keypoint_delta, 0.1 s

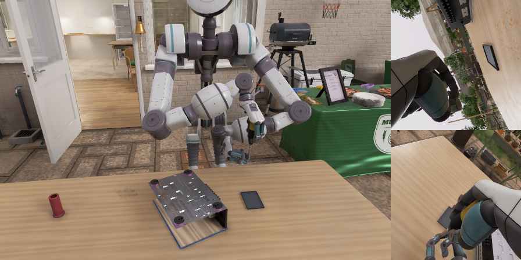R 262 528 1066, -5 100 8, 29 9 -95, 23, tips 20 34 152, 34 76 154, 9 80 153. L 261 653 1067, 87 14 -47, 44 15 88, 0, tips 25 -51 134, 28 -65 135, 9 -55 84. Base. Camera 782, 0 42 91, 100 1 0

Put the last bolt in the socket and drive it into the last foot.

R491501507514503479506498508t504532488i498489496m499483492 L499499500500500500501500500t500498499i500503498m500500501 B500500500
